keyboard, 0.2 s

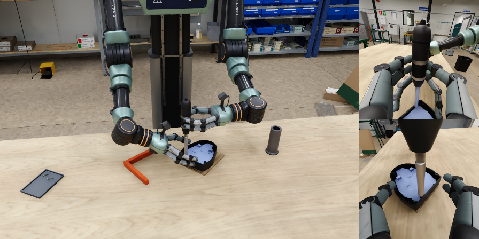R 35 658 870, 90 41 12, 13 -1 -99, 100, tips 0 -59 146, 12 57 147, -12 58 147. L 25 529 864, -97 2 -23, -23 -2 97, 24, tips 0 22 145, 12 -19 146, -12 -20 146. Base. Camera 720, 0 52 85, 100 0 0

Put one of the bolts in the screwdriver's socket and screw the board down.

R> f1 L> f2 s1 x15
